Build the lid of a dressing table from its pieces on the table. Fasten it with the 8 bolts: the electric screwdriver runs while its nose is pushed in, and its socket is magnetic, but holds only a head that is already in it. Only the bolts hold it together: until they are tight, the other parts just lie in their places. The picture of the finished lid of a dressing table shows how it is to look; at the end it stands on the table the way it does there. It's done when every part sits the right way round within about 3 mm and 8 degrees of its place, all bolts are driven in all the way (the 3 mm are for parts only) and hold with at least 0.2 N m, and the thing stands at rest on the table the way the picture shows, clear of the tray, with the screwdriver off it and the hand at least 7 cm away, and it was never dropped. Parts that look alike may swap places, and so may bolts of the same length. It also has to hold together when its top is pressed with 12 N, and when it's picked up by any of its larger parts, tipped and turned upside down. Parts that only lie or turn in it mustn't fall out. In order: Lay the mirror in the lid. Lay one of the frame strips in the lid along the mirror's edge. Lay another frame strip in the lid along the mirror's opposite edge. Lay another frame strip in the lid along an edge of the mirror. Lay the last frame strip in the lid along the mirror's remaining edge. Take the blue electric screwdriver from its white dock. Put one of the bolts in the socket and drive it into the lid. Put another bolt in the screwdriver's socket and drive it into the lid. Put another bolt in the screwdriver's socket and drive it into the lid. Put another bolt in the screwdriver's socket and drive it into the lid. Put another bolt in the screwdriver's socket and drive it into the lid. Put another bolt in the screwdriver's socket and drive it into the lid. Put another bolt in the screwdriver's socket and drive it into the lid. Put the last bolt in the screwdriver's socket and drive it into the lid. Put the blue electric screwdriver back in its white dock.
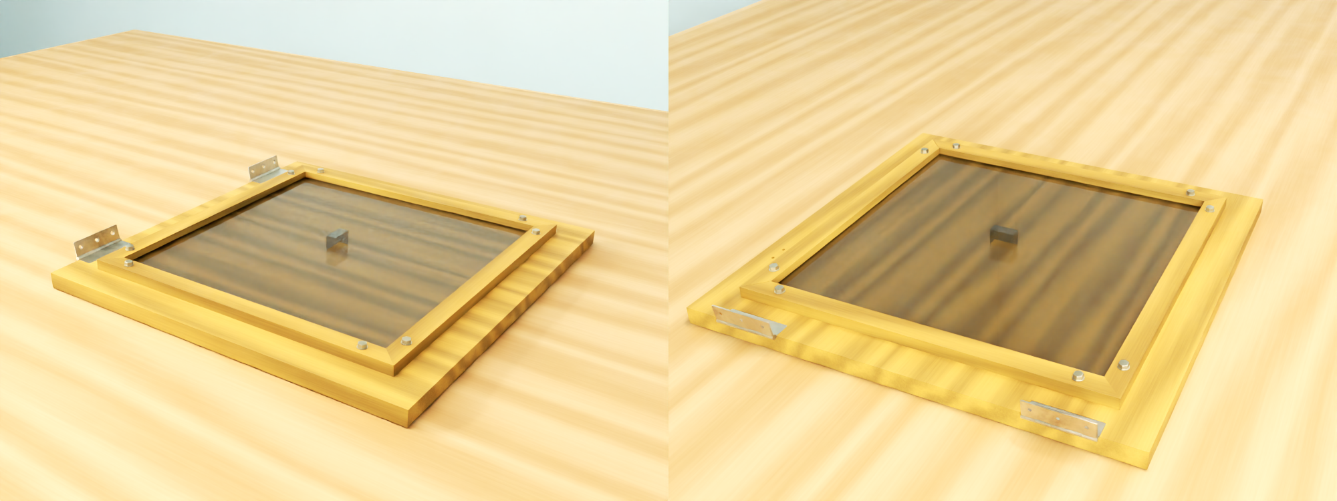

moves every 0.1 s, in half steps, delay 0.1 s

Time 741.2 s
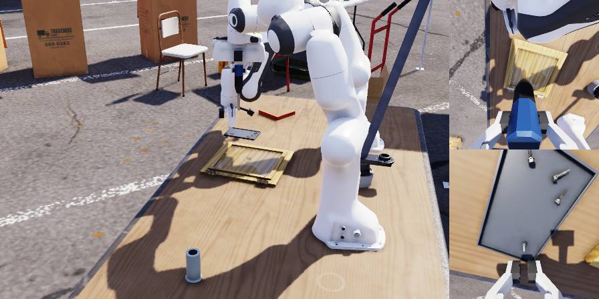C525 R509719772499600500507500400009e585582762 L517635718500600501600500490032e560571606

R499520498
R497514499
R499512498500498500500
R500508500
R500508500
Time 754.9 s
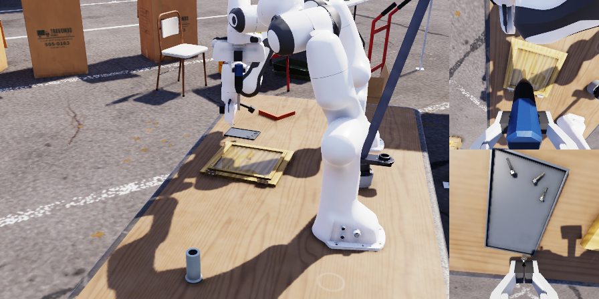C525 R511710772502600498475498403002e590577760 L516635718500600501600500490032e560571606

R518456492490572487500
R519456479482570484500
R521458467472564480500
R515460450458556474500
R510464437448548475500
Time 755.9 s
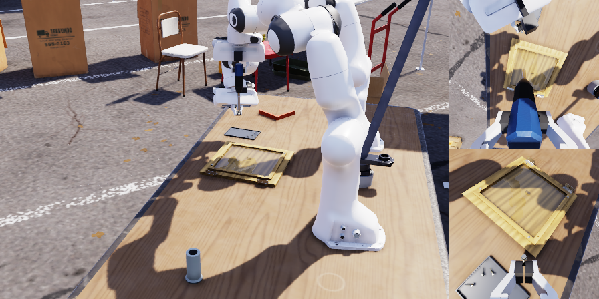C525 R517690745510564424404486476002e596574764 L517635718500600501600500490032e560571606

R498464425432536479500
R499468426435534480500
R499474428443532483500
R499484433458524488500
R496494436475514493500
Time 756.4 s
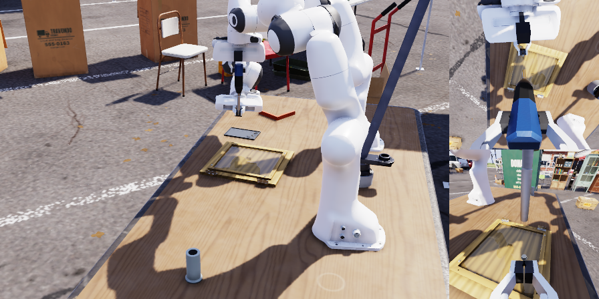C525 R517683726491518402400498509002e592577768 L517635718500600501600500490032e560571606

R496500450
R497504464497502499500
R498504481
hold
hold
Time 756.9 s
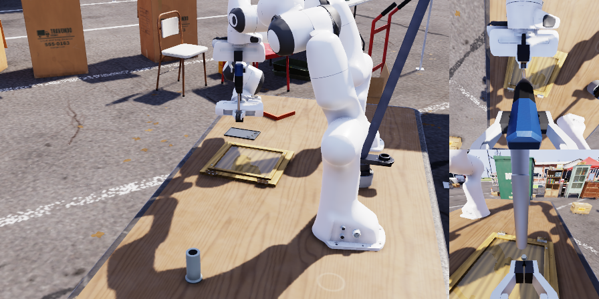C525 R516683718489514402401500512002e591578766 L517635718500600501600500490032e560571606

hold
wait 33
L498504501
L496514500
L496520500
L498514501
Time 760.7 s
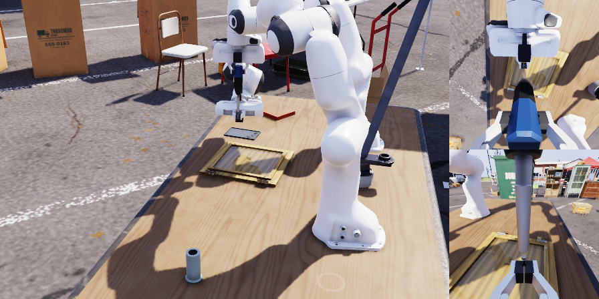C525 R516683718489514402401500512002e591578766 L516637718500600501600500490032e559571606

R500498500 L500508500
L502504499
L499504498
L499504498
L499506498
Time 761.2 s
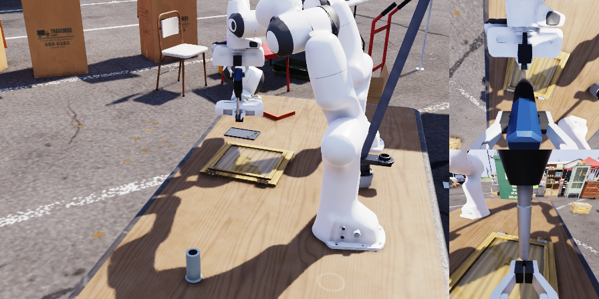C525 R516683718489514402401500512002e591577766 L516639718500600501600500490032e559572606

L502508499
hold
hold
L499504498
hold
hold
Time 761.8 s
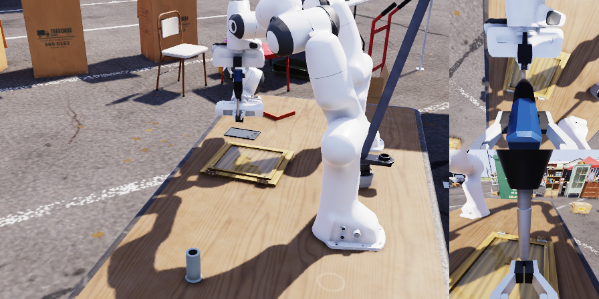C525 R516683718489514402401500512002e591578766 L516640717500600501600500490032e559571606

hold
R500498500498500501500
hold
hold
hold
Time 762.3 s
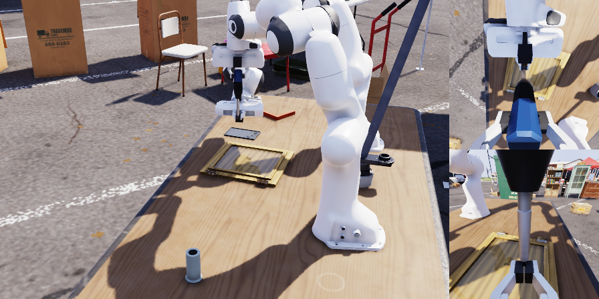C525 R516683718489514402401500511002e591578766 L516640717500600501600500490032e559571606

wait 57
L501506502
L501512502
L502514504
hold
L501504502
R501496497 L501498502
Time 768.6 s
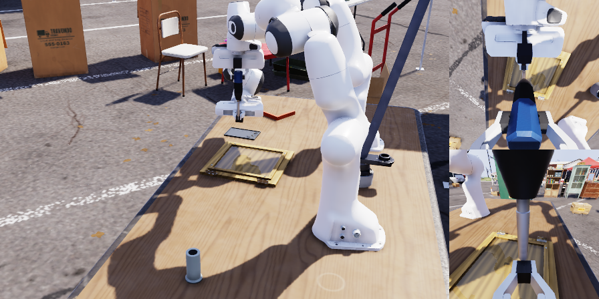C525 R516683718488514402401500512000e591578766 L516642718500600499600500490032e558572607

R500500500500500500500 L500500500500500500500
L500502500
hold
hold
hold
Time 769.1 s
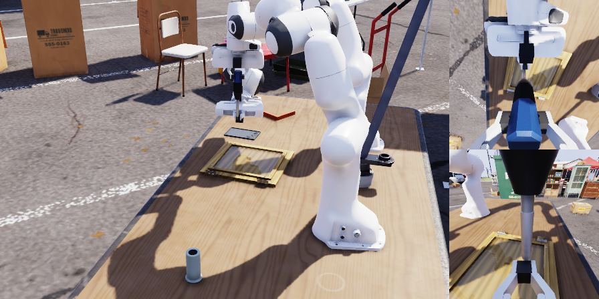C525 R516683718488514402401500512000e591578766 L516641718499600500600500491032e558572607

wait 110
R499498503
R501496506
R502496514
R504494524
R505494533
R505498526
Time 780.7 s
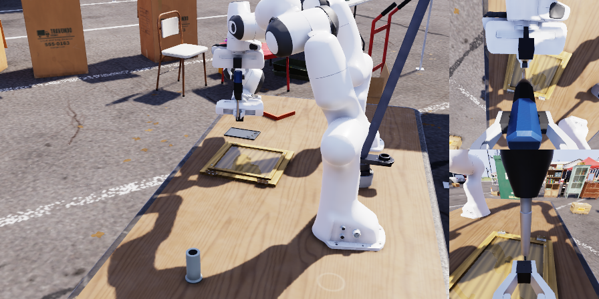C525 R516682722488514402401500512000e592577768 L516642718500600499600500490032e558572607

R503502516
R501502508
hold
hold
hold
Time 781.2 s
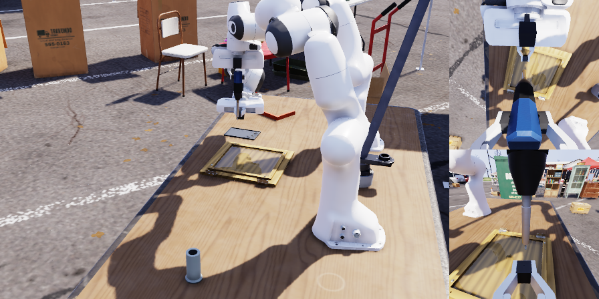C525 R517682725488514402401500512000e592577768 L516642718500600500600500490032e558572607

hold
hold
hold
hold
hold
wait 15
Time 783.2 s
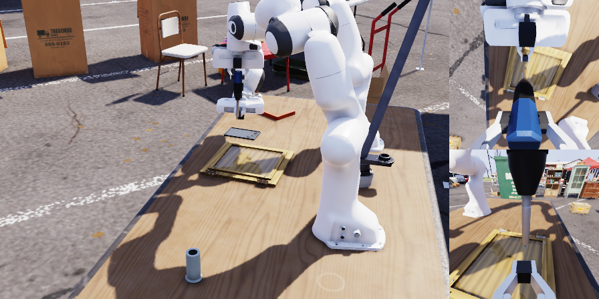C525 R517682725488514402401500512000e592577768 L516642718500600500600500490032e558572607

hold
hold
hold
hold
hold
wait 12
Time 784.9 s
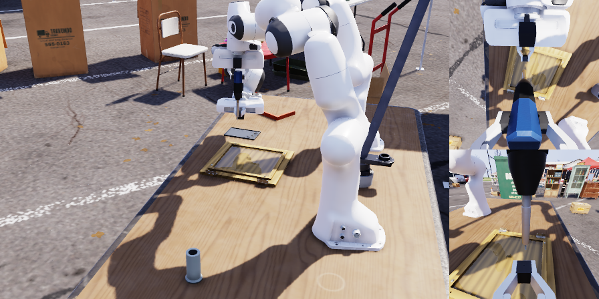C525 R517682725488514402401500512000e592577768 L516642718500600500600500490032e558572607

hold
hold
hold
hold
hold
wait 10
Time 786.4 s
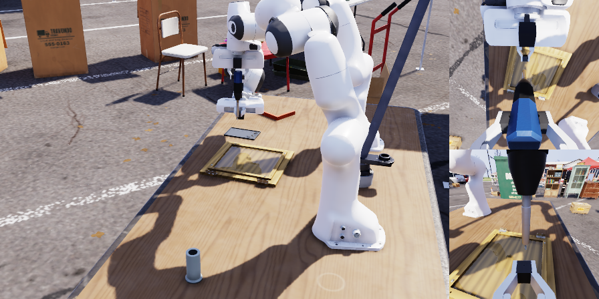C525 R517682725488514402401500512000e592577768 L516642718500600500600500490032e558572607

hold
hold
hold
hold
hold
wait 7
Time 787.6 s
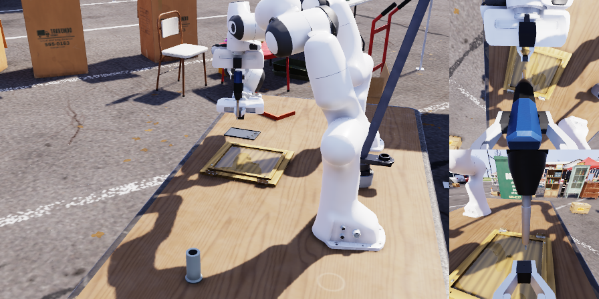C525 R517682725488514402401500512000e592577768 L516642718500600500600500490032e558572607

hold
hold
hold
hold
hold
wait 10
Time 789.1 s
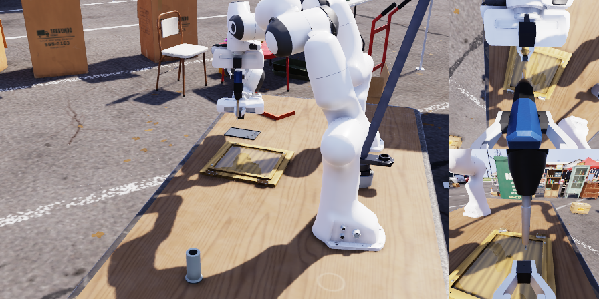C525 R517682725488514402401500512000e592577768 L516642718500600500600500490032e558572607

hold
hold
hold
hold
hold
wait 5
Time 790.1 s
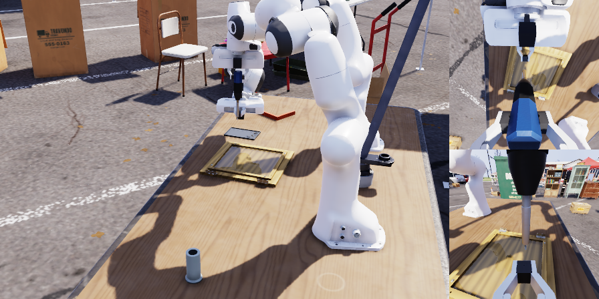C525 R517682725488514402401500512000e592577768 L516642718500600500600500490032e558572607

hold
hold
hold
hold
hold
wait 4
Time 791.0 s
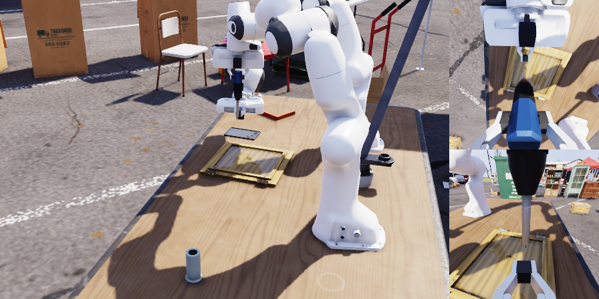C525 R517682725488514402401500512000e592577768 L516642718500600500600500490032e558572607

hold
hold
hold
hold
hold
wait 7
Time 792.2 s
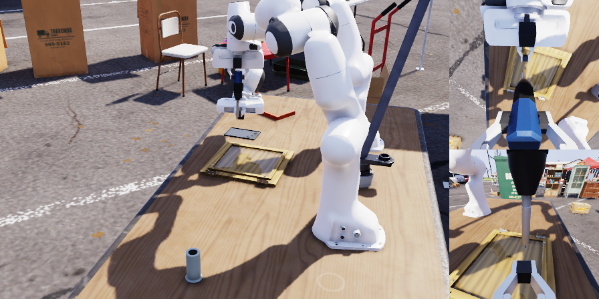C525 R517682725488514402401500512000e592577768 L516642718500600500600500490032e558572607

hold
hold
hold
hold
hold
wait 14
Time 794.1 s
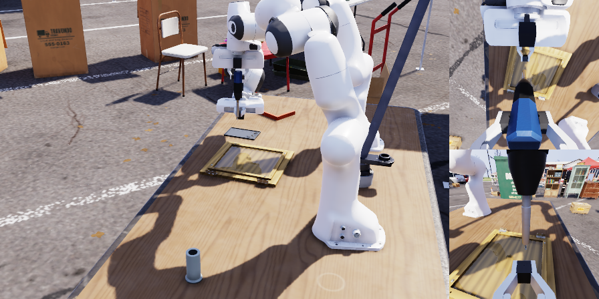C525 R517682725488514402401500512000e592577768 L516642718500600500600500490032e558572607

hold
hold
hold
hold
hold
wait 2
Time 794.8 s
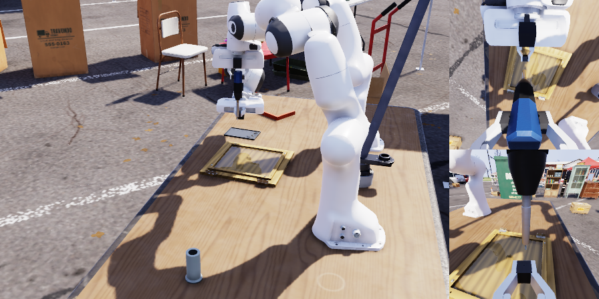C525 R517682725488514402401500512000e592577768 L516642718500600500600500490032e558572607

hold
hold
hold
hold
hold
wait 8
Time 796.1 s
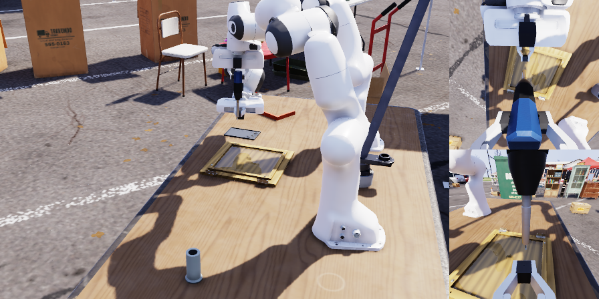C525 R517682725488514402401500512000e592577768 L516642718500600500600500490032e558572607

hold
hold
hold
hold
hold
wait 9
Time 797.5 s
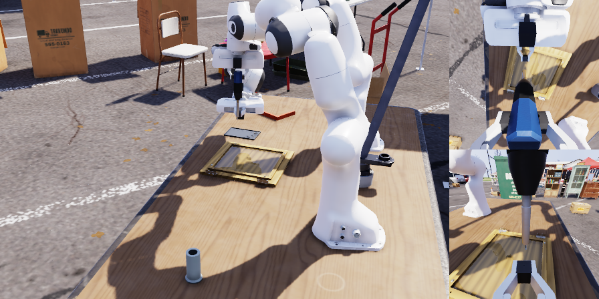C525 R517682725488514402401500512000e592577768 L516642718500600500600500490032e558572607

hold
hold
hold
hold
hold
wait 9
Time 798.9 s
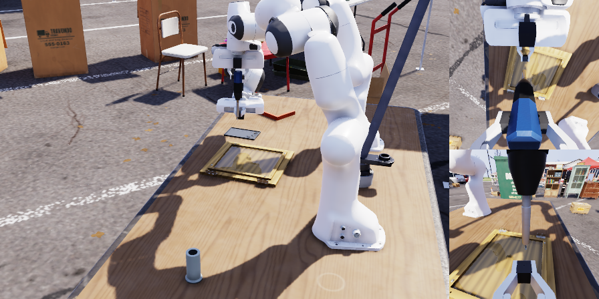C525 R517682725488514402401500512000e592577768 L516642718500600500600500490032e558572607

hold
hold
hold
hold
hold
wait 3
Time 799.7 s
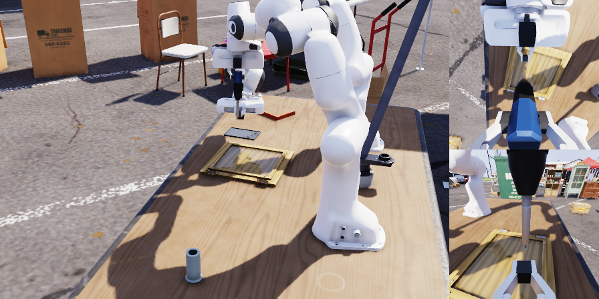C525 R517682725488514402401500512000e592577768 L516642718500600500600500490032e558572607

hold
hold
hold
hold
hold
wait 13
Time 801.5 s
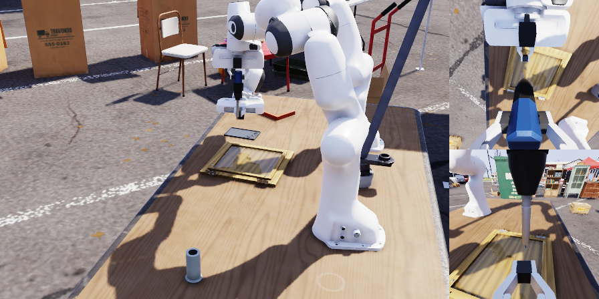C525 R517682725488514402401500512000e592577768 L516642718500600500600500490032e558572607

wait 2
Re505502517
Re508504534
Re511506541
Re511508541
Re512510543
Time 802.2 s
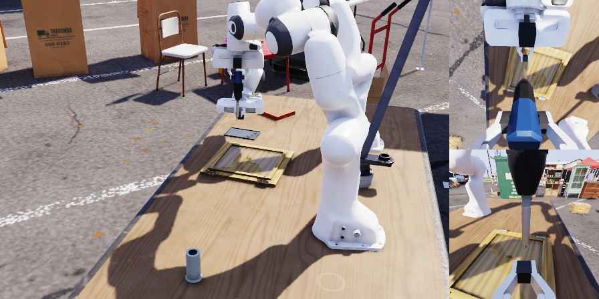C525 R517683725489514402401500511000e594579776 L516642718500600500600500490032e558572607

Re513512545
Re514514546
Re515516550
R501500502500500500514e516518547 L500496500
R502500510503500501512 L498490501501500497500
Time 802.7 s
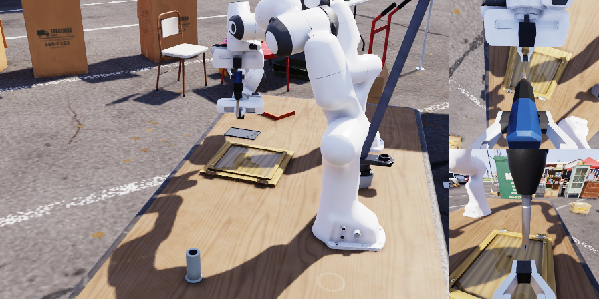C525 R517683725489514402401500511000e597583788 L516642718500600500600500490032e558572607

R504500520508498503500 L496488502501502497500
R512506532520490506500 L492504508
R518516542535482511500 L490528517
R521520554551474517500 L483556527
R526522565561468519500 L478574536
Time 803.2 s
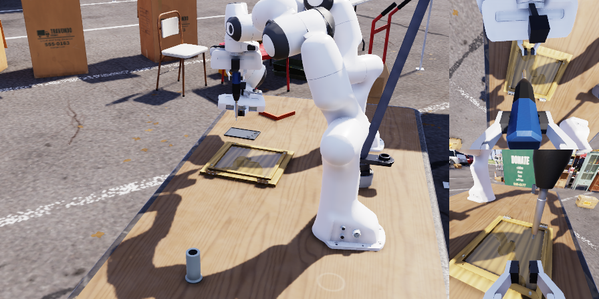C525 R521685734498536407400491499012e601577783 L513646721501600500599499490032e554575610

R527524571566466521500 L474586540
R527526571566466521500 L477588543503500501500
R528528571566466521500 L483580536
R529530572568466521500 L491564526
R527530573569466523500 L495546513
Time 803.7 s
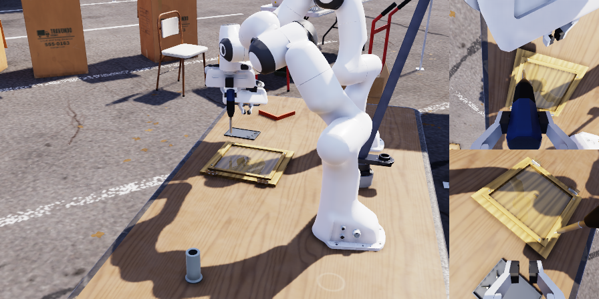C525 R528692753509582443409483462012e608568768 L508667730501600500599499490032e546587620

R526528574567464523500 L500534504
R523524568562456523500 L499524498
R521518558555448522500 L499518498
R516514543541440519500 L500512500
R513512529528432514500 L500510500
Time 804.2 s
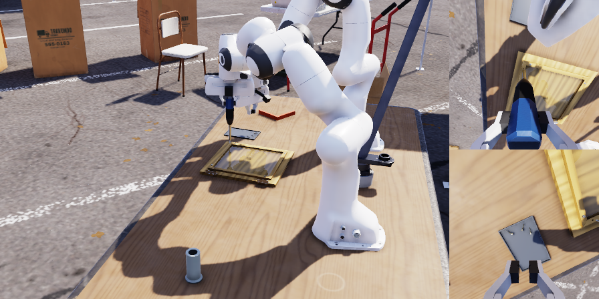C525 R533698769503600492437495423012e613565761 L508674731501600501599500490032e544590621

R508510518516426511500 L500504500
R504508509507426506500
R503506503503426503500
R502506499501426502500
R501506502500426500500
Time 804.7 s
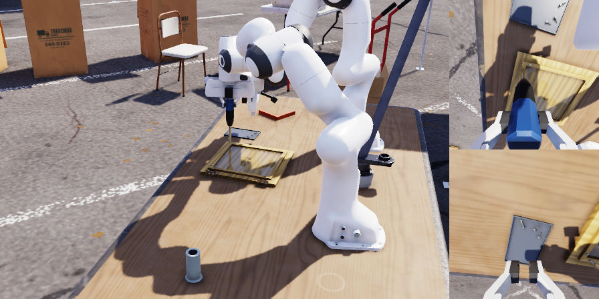C525 R535700772499600500501500400012e613565762 L508675731501600501599500490032e544590621

R501506502500426500500
R500506500500426500500
R502506499500426500500
R502508499500426500500
R502506499500426500500e500504520
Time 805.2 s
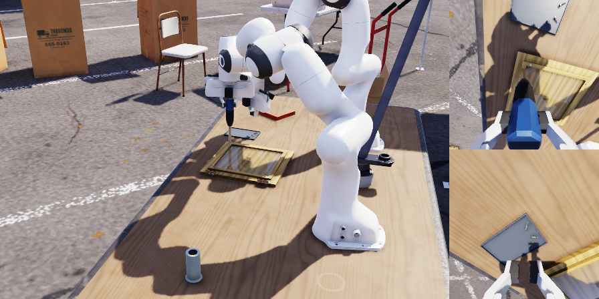C525 R535702772499600500565501424012e612566765 L508675731501600501599500490032e544590621

R502508499500426500500
R501506502500426500500
R501506502500426500500
R502506499500426500500
R503508497500426500500
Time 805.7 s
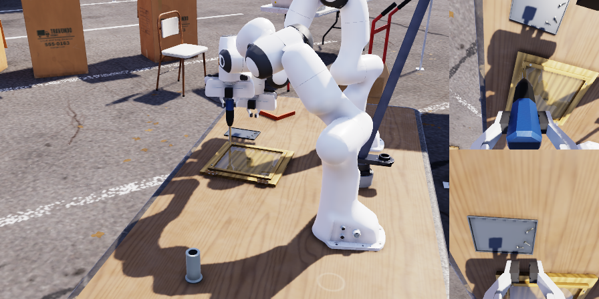C525 R535703772499600500599501483012e612567770 L508675731501600501599500490032e544590621

R502508499500426500500
R500506500498426501500
R501506502498426501500
R502506499500426500500
R501506502500426500500
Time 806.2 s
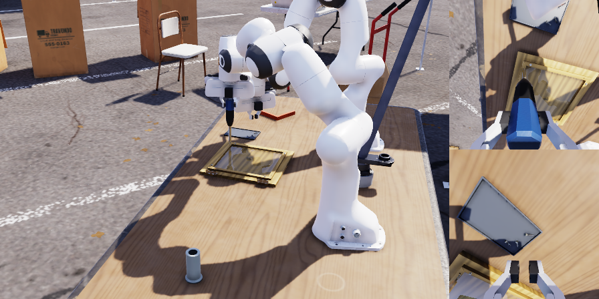C525 R536705772499600500587501550012e612568775 L508675731501600501599500490032e544590621

R501506502500426500500
R503508501500428500500
R501508497500426500500
R500508500500426500500
R500506500500426500500
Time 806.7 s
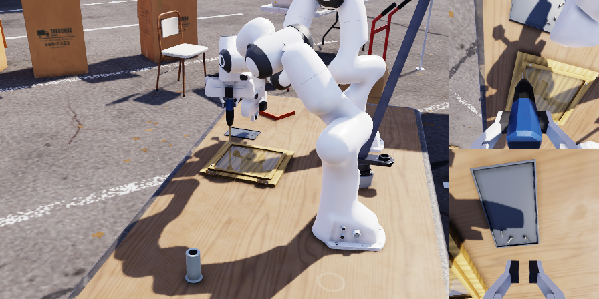C525 R536707772499600500535500594012e612571781 L508675731501600501599500490032e544590621

R500506500500430500500
R500512500500442500500e501516532
R500518500500458500500
R502526499499478498500
R501526497500492500500
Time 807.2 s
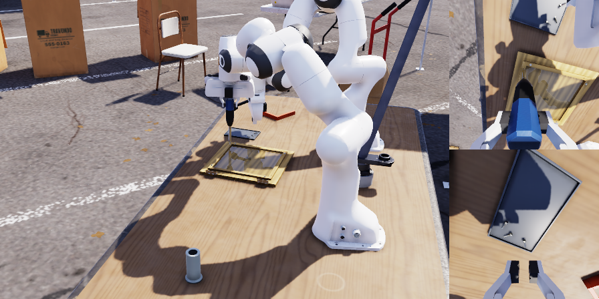C525 R536711772500600500488500599012e611575789 L508675731501600501599500490032e544590621

R502518499
hold
hold
hold
hold
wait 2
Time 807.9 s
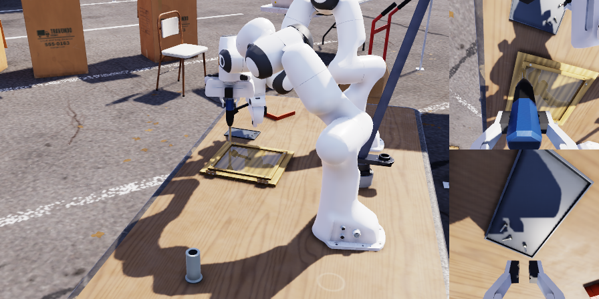C525 R536713772499600500488500599012e609576790 L508675731501600501599500490032e544590621

hold
hold
hold
hold
hold
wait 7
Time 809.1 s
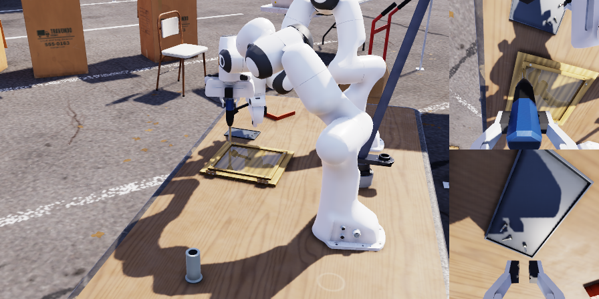C525 R536713772499600500488500599012e609576790 L508675731501600501599500490032e544590621

hold
hold
hold
hold
hold
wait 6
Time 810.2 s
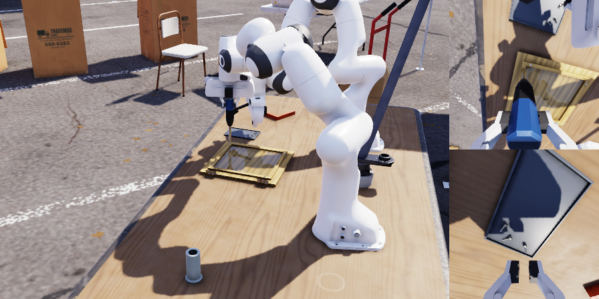C525 R536713772499600500488500599012e609576790 L508675731501600501599500490032e544590621

hold
hold
hold
hold
hold
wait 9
